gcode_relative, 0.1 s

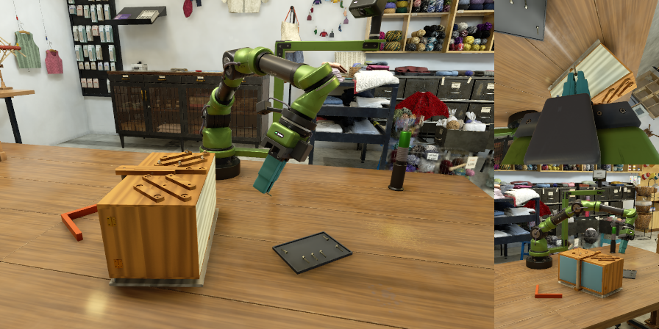R 481 245 170, 14 -42 -90, 91 -31 28, 6. Camera 1021 324 400, -93 -19 -33, -21 98 1

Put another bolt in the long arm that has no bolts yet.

G91 G1 X8.0 Y-10.8 Z9.6 A-4.4 B0.0 C4.1 S0.3
